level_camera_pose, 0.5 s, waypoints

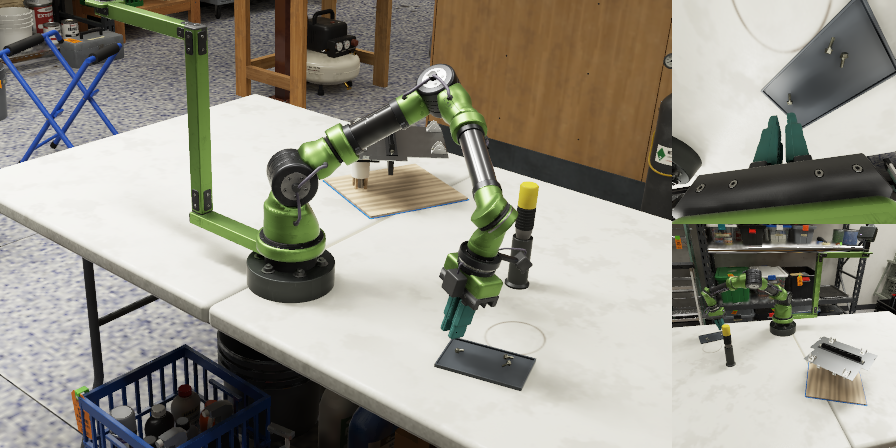R 220 803 1303, -20 98 7, 51 17 -85, 11. Camera 1618, 1 43 90, 100 -3 0
R555701576480598507551517415011

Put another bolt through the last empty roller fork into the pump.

R555710575479597507538515409011
